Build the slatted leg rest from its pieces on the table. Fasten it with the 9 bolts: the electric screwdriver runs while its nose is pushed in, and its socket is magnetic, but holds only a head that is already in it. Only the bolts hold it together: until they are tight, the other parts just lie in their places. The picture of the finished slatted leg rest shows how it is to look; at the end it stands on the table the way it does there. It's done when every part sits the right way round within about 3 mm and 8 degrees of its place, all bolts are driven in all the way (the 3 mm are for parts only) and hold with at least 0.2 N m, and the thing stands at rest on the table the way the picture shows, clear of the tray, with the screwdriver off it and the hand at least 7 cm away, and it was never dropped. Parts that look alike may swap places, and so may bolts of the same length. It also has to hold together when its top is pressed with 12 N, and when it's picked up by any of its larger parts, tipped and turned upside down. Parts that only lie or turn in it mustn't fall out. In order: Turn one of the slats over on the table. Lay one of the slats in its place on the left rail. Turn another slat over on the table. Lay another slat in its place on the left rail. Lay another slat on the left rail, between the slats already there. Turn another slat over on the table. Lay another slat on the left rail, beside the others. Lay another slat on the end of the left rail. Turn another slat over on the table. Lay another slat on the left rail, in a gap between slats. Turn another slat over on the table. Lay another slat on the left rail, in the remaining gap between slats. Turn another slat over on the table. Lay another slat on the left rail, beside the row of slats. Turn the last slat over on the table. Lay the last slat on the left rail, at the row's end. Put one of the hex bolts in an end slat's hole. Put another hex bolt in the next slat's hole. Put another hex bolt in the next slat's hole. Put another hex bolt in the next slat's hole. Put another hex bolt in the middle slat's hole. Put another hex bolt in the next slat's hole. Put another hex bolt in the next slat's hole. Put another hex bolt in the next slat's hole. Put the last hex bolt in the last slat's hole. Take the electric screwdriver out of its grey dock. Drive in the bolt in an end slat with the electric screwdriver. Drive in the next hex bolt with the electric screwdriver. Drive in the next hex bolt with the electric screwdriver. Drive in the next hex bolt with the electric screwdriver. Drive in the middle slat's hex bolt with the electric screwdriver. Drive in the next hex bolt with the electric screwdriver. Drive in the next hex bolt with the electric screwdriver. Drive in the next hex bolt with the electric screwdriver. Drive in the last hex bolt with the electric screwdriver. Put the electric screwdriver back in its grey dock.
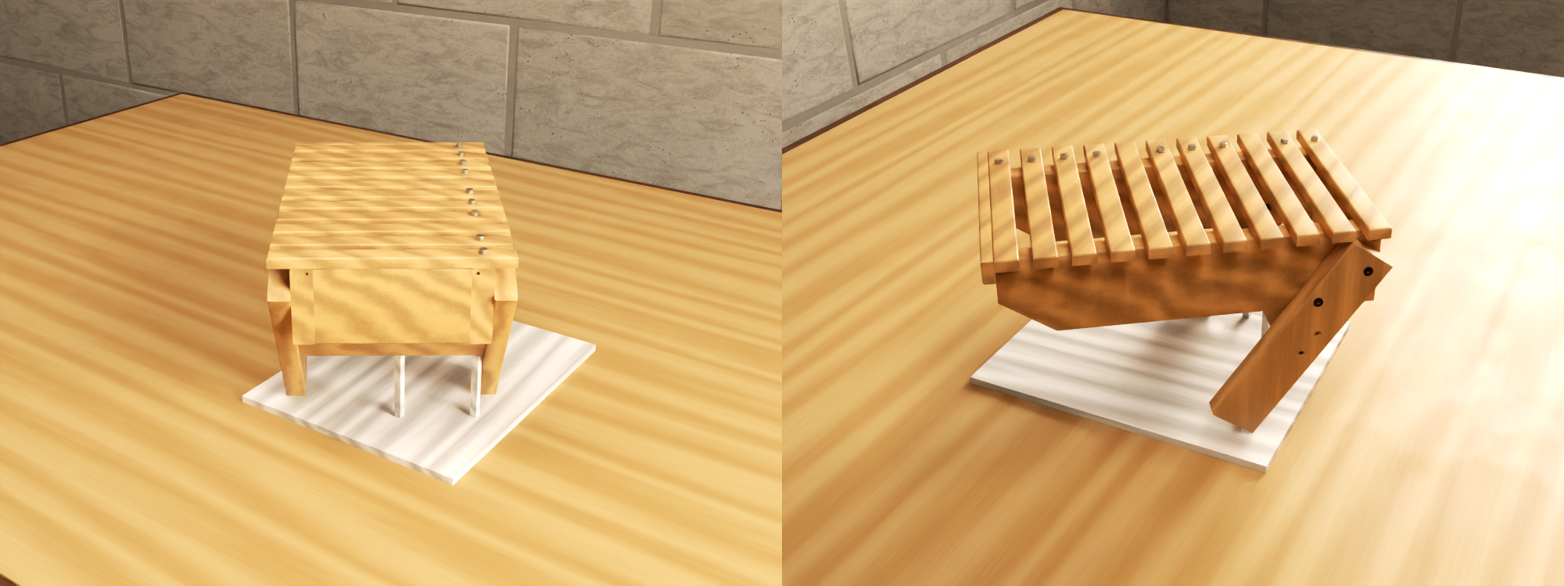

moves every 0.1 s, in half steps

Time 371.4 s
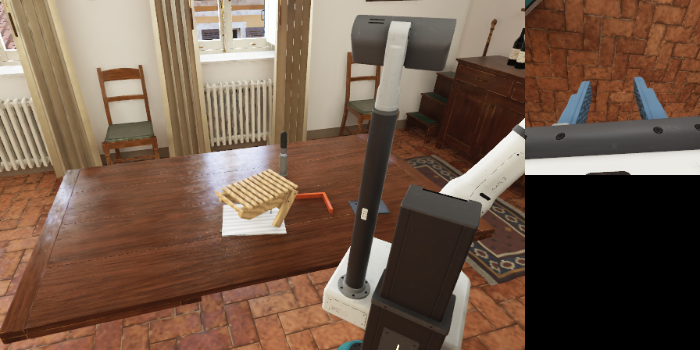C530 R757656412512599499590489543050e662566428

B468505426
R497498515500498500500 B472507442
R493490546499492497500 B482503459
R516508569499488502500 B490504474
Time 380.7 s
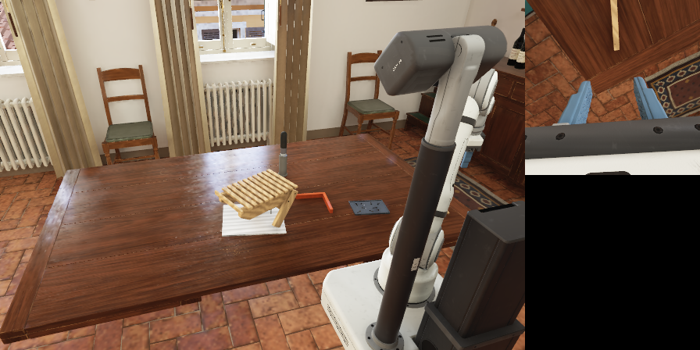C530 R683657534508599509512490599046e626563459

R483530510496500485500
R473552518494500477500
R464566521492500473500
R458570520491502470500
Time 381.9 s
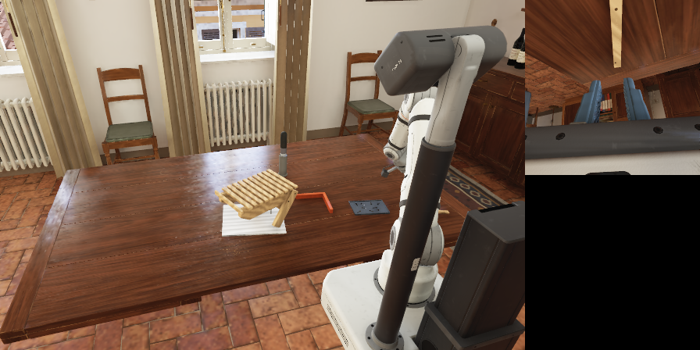C530 R662697545564576491513501599026e614577488

R461574522494504467500
R462568520494504469500
R470560516496502478500
R484554509498500489500
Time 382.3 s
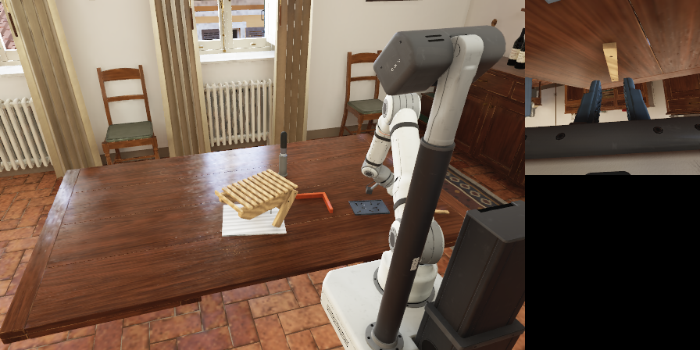C530 R655711549577562487515502599026e606593505

R496542502498500496500
R498530499
R497516498
R499506497
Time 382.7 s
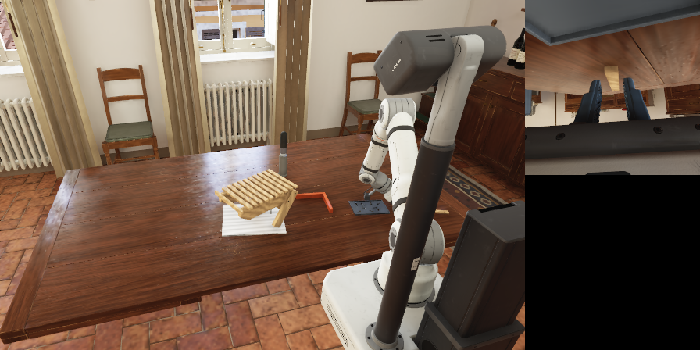C530 R655716549578561486515503599026e605599509

hold
hold
hold
R500498500
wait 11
R500502500
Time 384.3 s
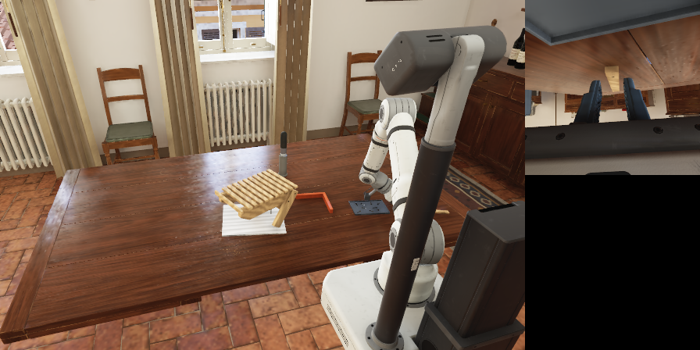C530 R655716549578561487515503599026e605599509

R499506502
R499512502
R499512502
R499508502
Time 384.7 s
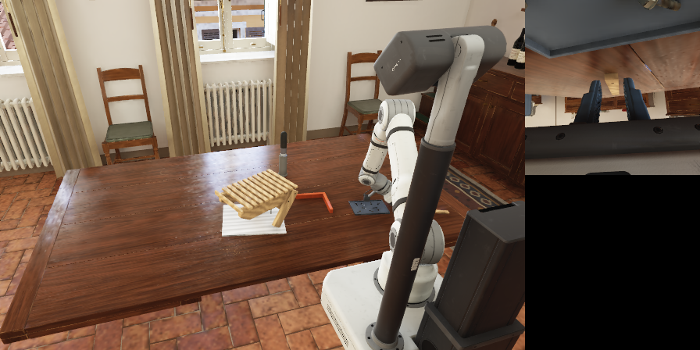C530 R655719549578561486515503599026e605600510

R500504500
hold
R502502501
R500500500500500500486
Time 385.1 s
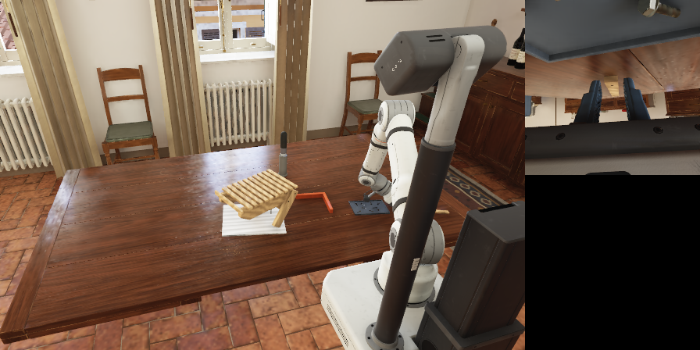C530 R655719549578561486515503599026e605601510

R500500500
hold
hold
hold
hold
R500500500500500500496
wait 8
R500498500
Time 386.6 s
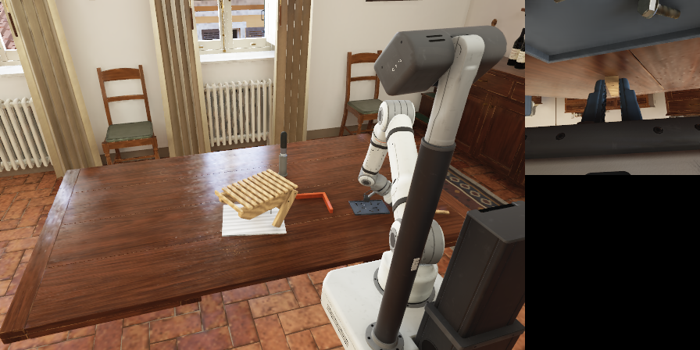C530 R655719549578561486515503599015e605601510

R500488500501500503500
R502474501501500506500
R502462501503500514500
R500456500505500525500
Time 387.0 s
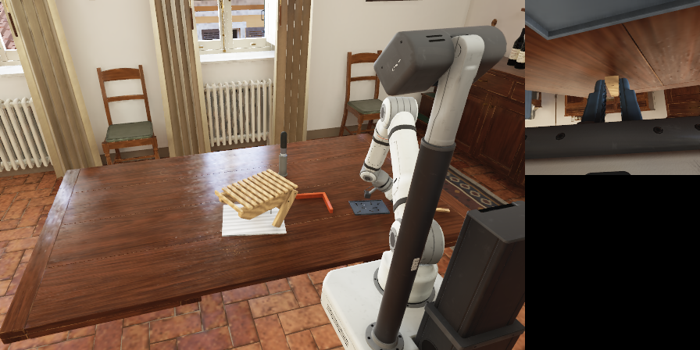C530 R655715550575565487515503599015e606596507

R499452497505500532500
R501448498504500537500
R500448500505500539500
R500448500505500539500
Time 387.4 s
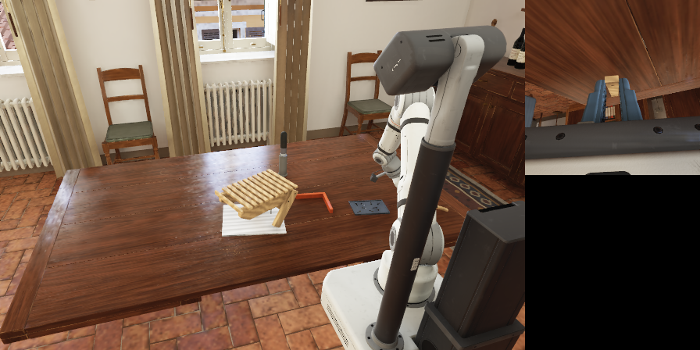C530 R654704549556583490514503599015e612583495

R498450499506500538500
R497454501506500538500
R497458501506500538500
R497460501503500538500
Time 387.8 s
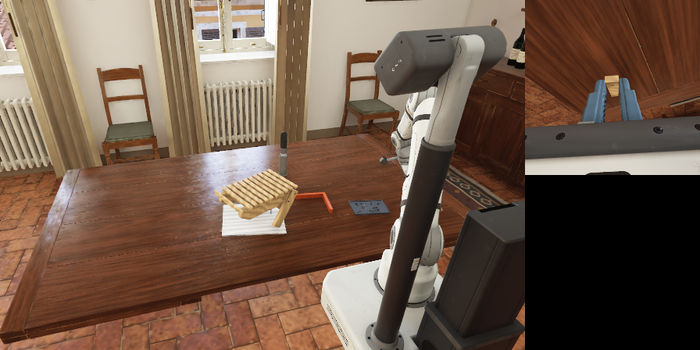C530 R653694549531595494513502599015e617575485

R497464501503500538500
R497466501506500538500
R497466501506500538500
R497466501506500538500
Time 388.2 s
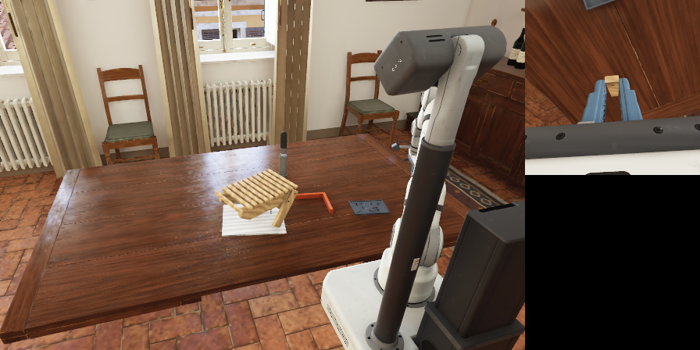C530 R653687550504600497512503599015e622573480

R497472501505500539500
R498476499505500539500
R498482499506500538500
R497484501506500538500
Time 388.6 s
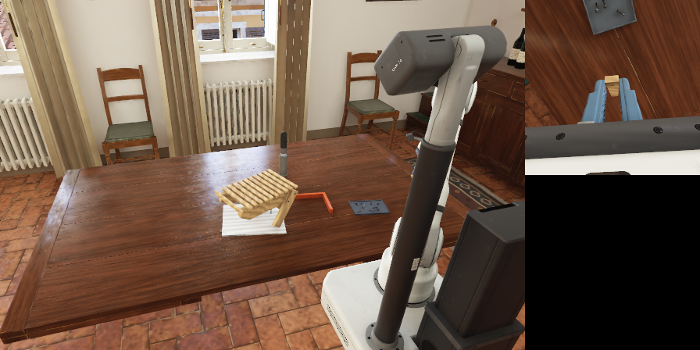C530 R652681550476597501512502599015e629574478

R497488501505500539500
R497492498503500538500
R496496499504500537500
R496498499506500538500
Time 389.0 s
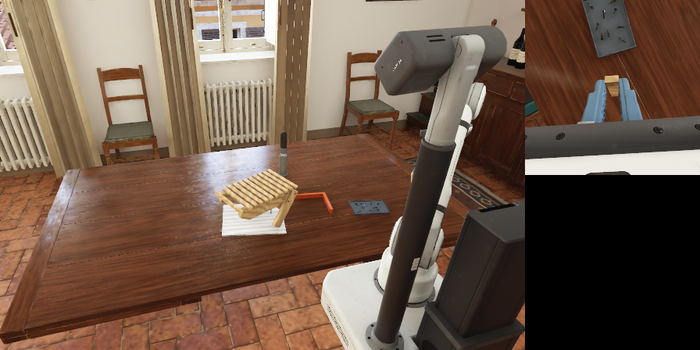C530 R651679550450587504511502599015e637579480

R497504501506500538500
R503506499506500538500
R517514497504500537500
R538520494504500534500
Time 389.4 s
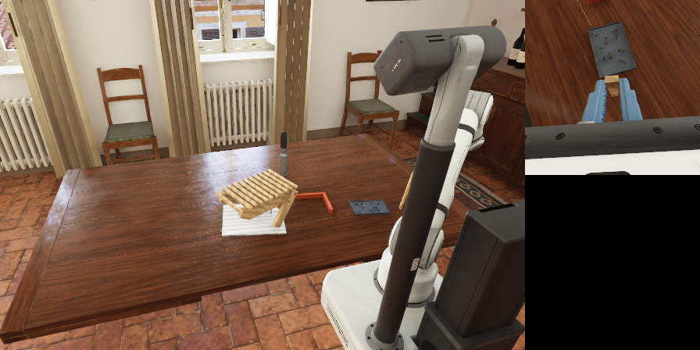C530 R651680550429570507510501599015e647587484

R562526491503500521500
R577530487
R583534484500500490500
R586540488497500476500
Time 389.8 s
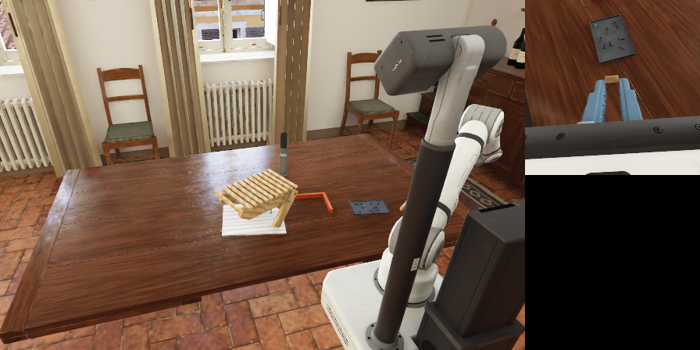C530 R667686547423564507510501599015e658598485

R580540492495500465500
R571542492494502459500
R559544492494500459500
R549546492495500461500
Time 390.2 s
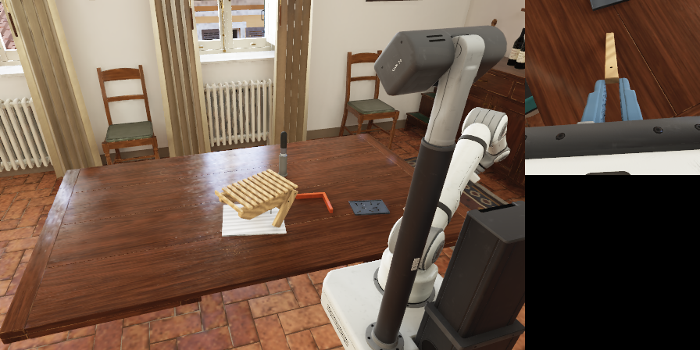C530 R682695545442582505511502599015e660600485

R542548495495500461500
R537548496494500459500
R531552497494500459500
R527556496495500461500
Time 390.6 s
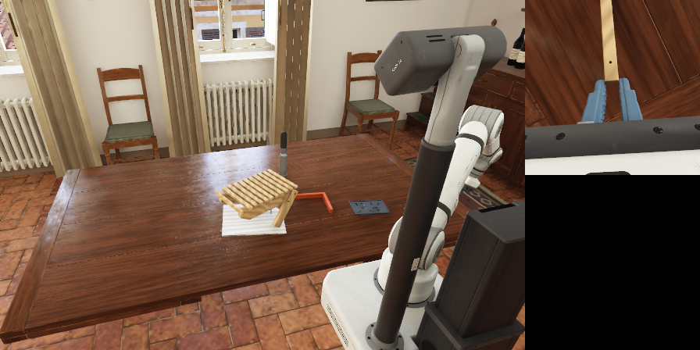C530 R690706544467594501511503599016e657598486

R521556495495500461500
R517552497496500463500
R510544500496500471500
R508538498498500477500
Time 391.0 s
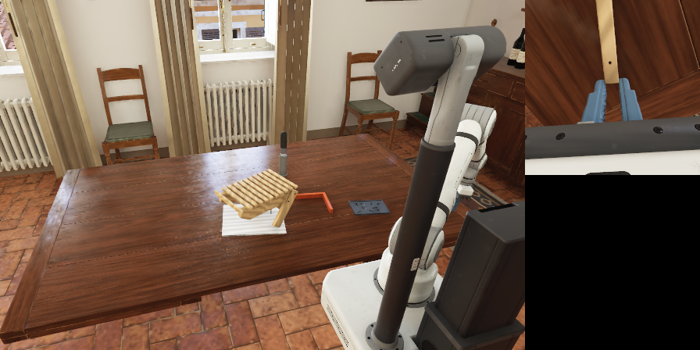C530 R694717544491600498512503599015e654598489

R504526498498500484500
R500516500500500490500
R499508502499500494500
R500502500499500497515
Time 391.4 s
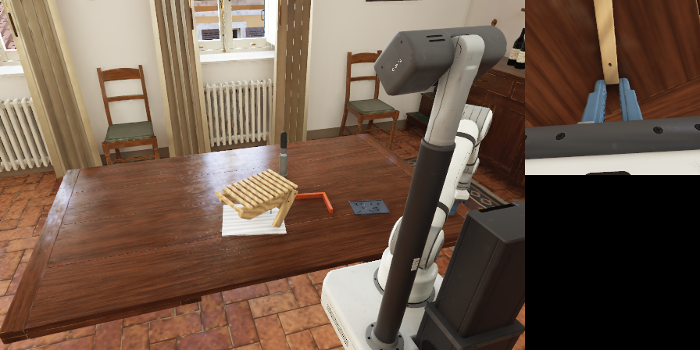C530 R695722543500600498512502599015e653599491

R500500500500500500513
hold
hold
hold
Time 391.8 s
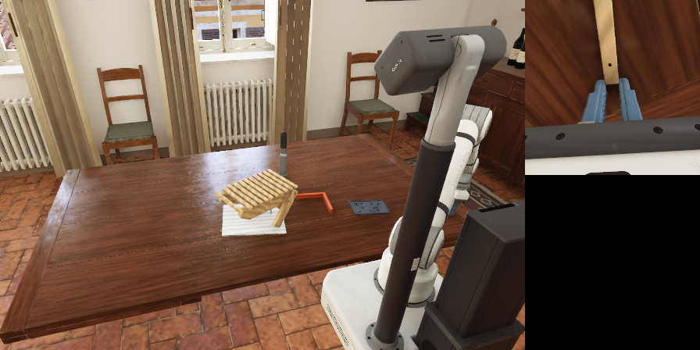C530 R695722543500600498512502599015e653599491

hold
hold
hold
hold
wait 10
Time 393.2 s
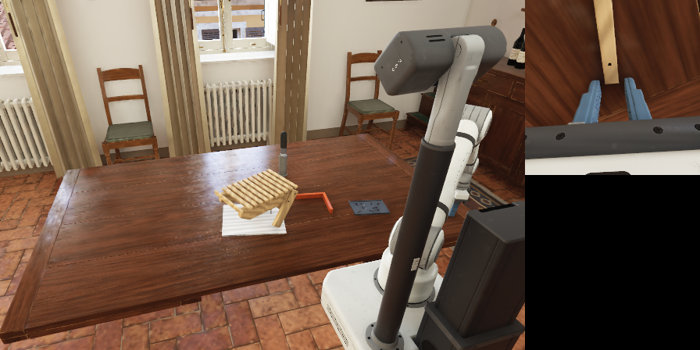C530 R695722543500600498512502599028e653599491

R500496500
R500488500
R494482501
R476478503
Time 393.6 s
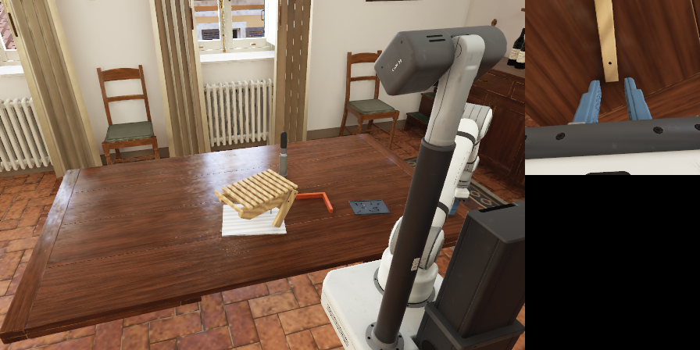C530 R694719544500600498512502599028e652597490

R461480505
R455488506
R462496506
R473502504
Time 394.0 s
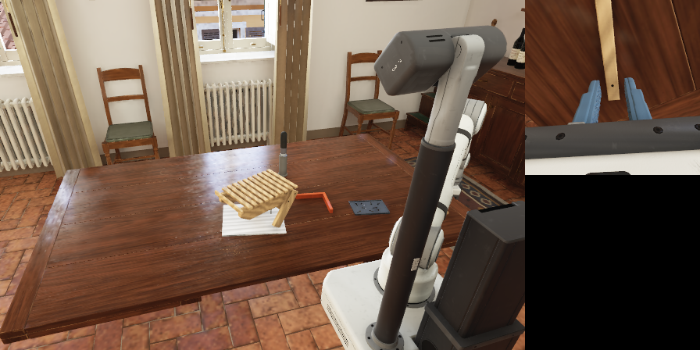C530 R685717545500600498512502599028e647593490

R484500502
R493500500
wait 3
R500498500
hold
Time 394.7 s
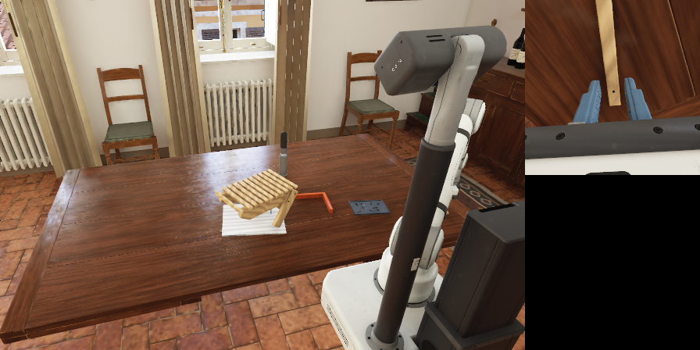C530 R684717545500600498512502599028e646593490

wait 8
R500502500
R500510500
R497516501500498500500
R497516501
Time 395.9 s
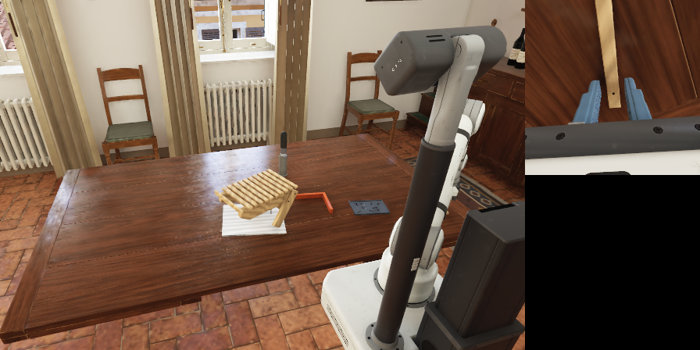C530 R684719545500600498512502599028e646594491

R500512500
R503508499
R500506500
hold
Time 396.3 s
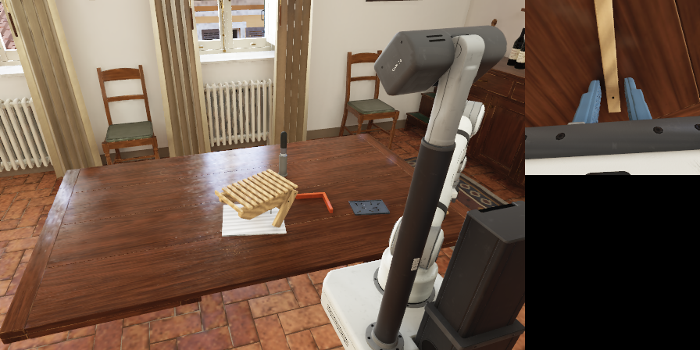C530 R684721545500600497511503599028e647595492

hold
R500500500500500500483
hold
hold
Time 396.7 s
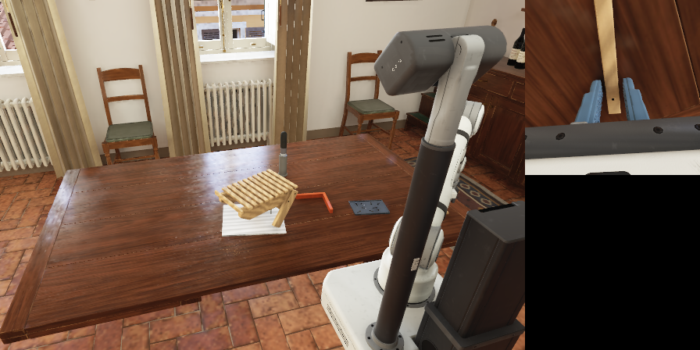C530 R684721545500600497511503599020e647595492

hold
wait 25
R500498500
R501488498
R498476499500498500500
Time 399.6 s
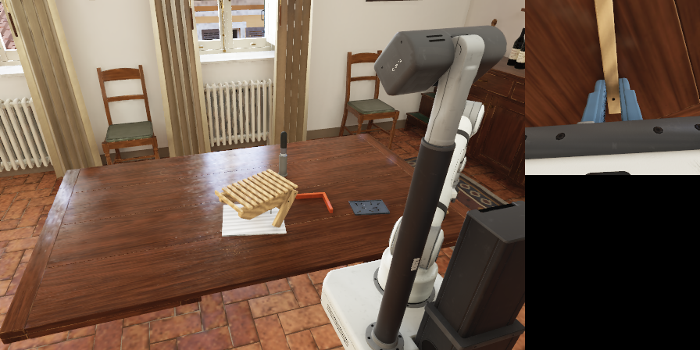C530 R684721545500600497511503599015e647595492

R481460507500494500500
R460446519500488500500
R442436528498480499500
R429434534498476499500
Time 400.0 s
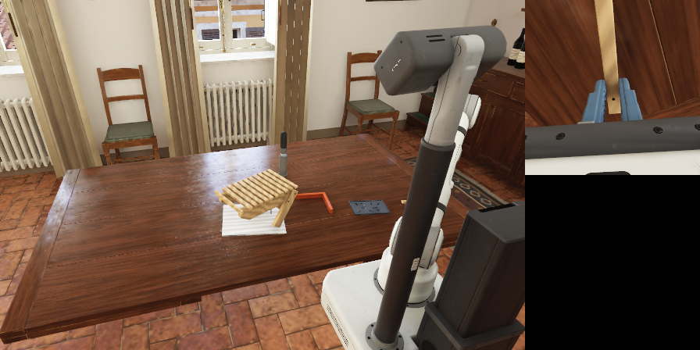C530 R677710548501600497503503600015e640588490

R421436538500474500500
R419438542500472500500
R420440543500472500500
R421442546500474500500
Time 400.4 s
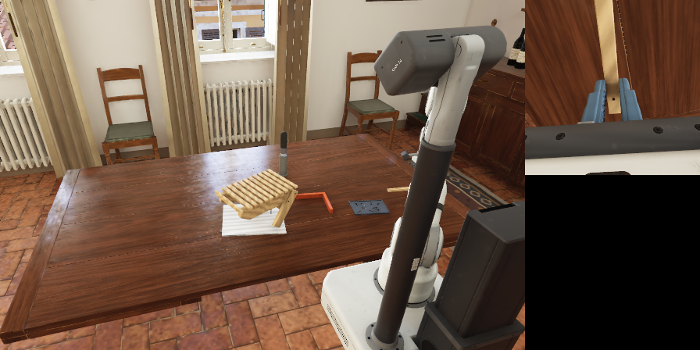C530 R660697557502600497483503598015e629582489

R419444542499474502500
R417444538500472500500
R411446532502472501500
R404448527502472501500
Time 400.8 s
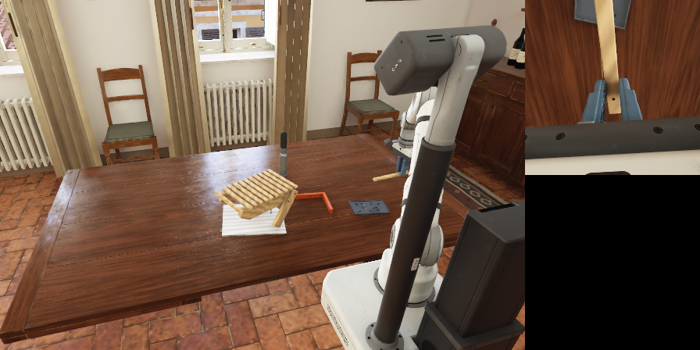C530 R642685565503600498463503593015e619578488

R401454525500472500500
R401462525500470500500
R399468524500470500500
R398472523500468500500
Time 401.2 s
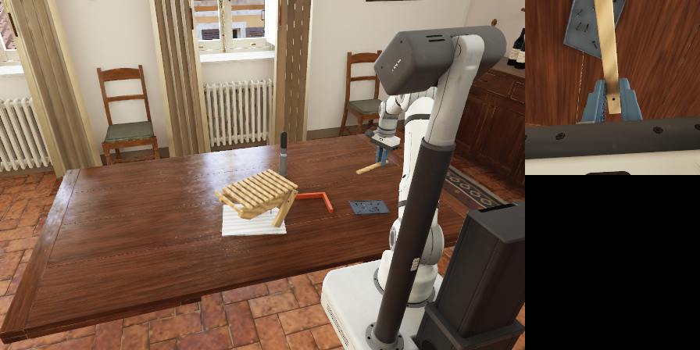C530 R621676570503600499444503583015e609576487

R397474517500468500500
R397478510502470501500
R398480504502470501500
R398482501500470500500
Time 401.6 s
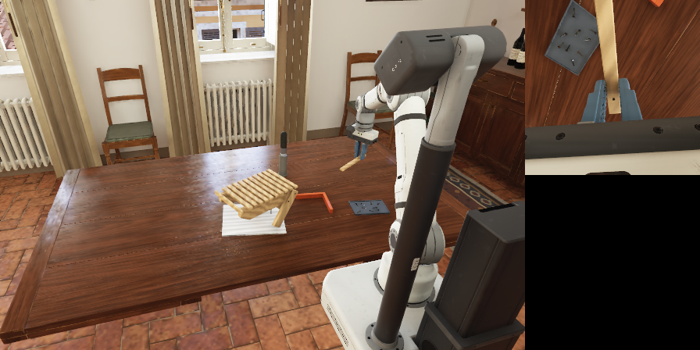C530 R599671572504600500427503568015e599575486

R395488499500468500500
R390496498500468500500
R391500494500470500500
R392500492501470503500
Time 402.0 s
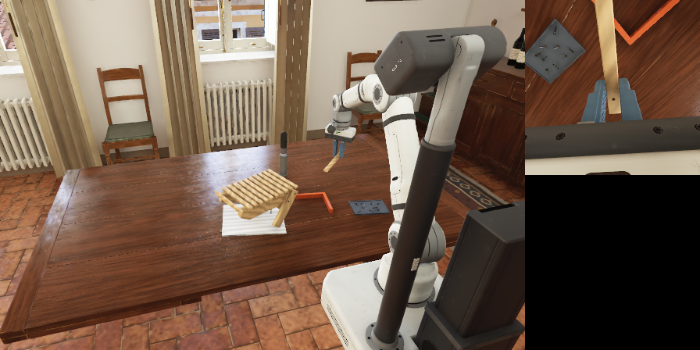C530 R576670572505600501413504549015e590575486

R393500490501470503500
R391502489502470501500
R392502485500470500500
R393500480500468500500
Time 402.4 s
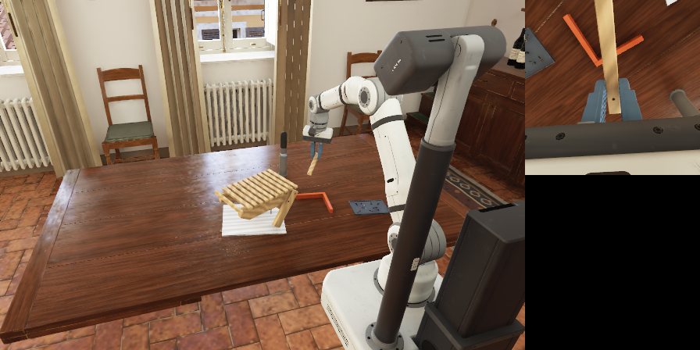C530 R553670569504600502404503529015e580577486

R396500475502468501500
R396500471502470501500
R397498467500470500500
R399498460500470500500
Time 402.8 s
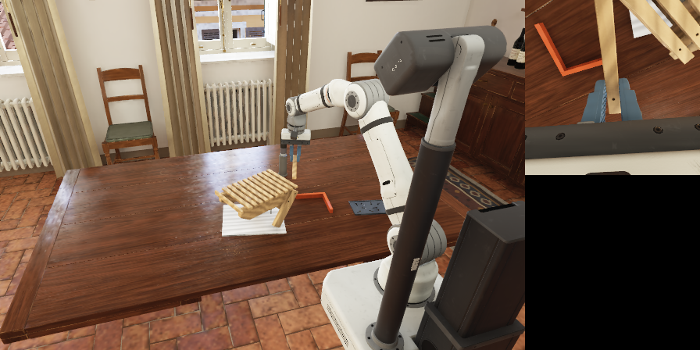C530 R531670563504600504400503506015e570578484

R403498454501470503500
R411494449501470503500
R412492445500470500500
R407494444500470500500
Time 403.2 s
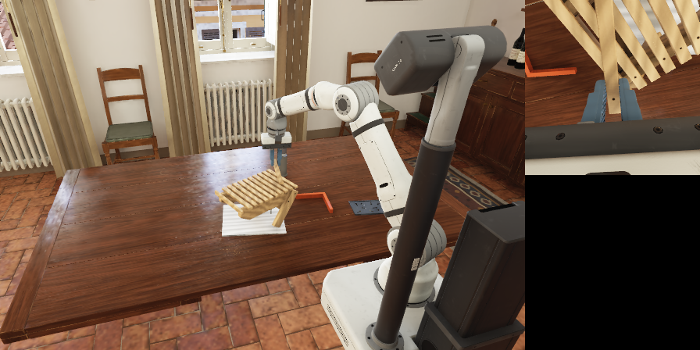C530 R512669553502600505401503484015e562579479

R404494442500470500500
R404494442502470501500
R403490439501470503500
R406490436499472502500
